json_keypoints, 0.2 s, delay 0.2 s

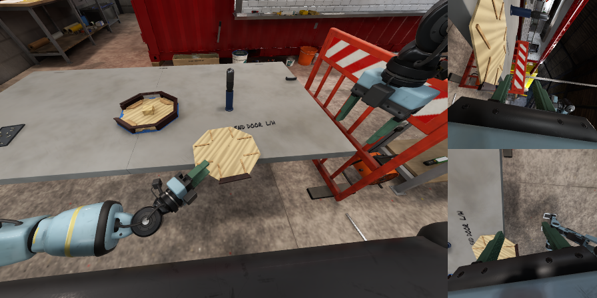R 451 -368 258, 0 0 -100, -96 -29 0, 79. L 463 31 97, 70 -71 1, -6 -5 100, 45. Base. Head -5 51. Camera 200 -7 517, 63 -6 -78, -9 -100 0
{"right": {"points": [451.6, -368.2, 378.1, 498.9, -353.9, 258.0, 404.0, -382.7, 258.2]}, "left": {"points": [378.9, 116.7, 96.0, 461.2, 29.5, 129.2, 465.0, 32.8, 64.1]}, "base": [0.0, 0.0, 0.000], "head": [-0.090, 0.888]}

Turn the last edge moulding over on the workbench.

{"right": {"points": [451.7, -368.1, 378.0, 498.8, -353.9, 257.9, 404.0, -382.7, 258.1]}, "left": {"points": [374.2, 128.0, 84.1, 468.8, 53.9, 116.2, 468.9, 54.4, 50.9]}}
